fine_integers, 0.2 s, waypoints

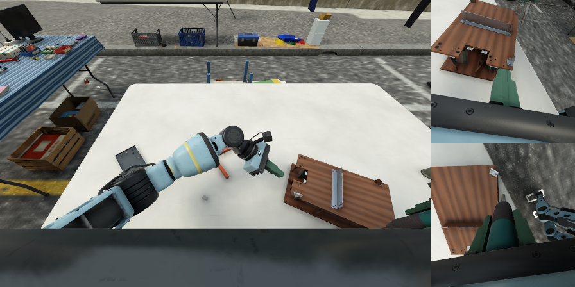R 230 -458 231, -1 -4 -100, -97 26 0, 32. L 399 -215 139, -36 -81 -47, -91 41 0, 0. Base. Camera 154 0 612, 62 0 -78, 0 -100 0
22980,-45756,23146,18936,-24629,332,3239,39902,-21481,13882,11570,-17925,6962,0,0,0,0

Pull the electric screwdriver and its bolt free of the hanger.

22979,-45755,22146,18935,-24632,339,39,39907,-21461,13902,11569,-17919,6961,13,2,-4,-2
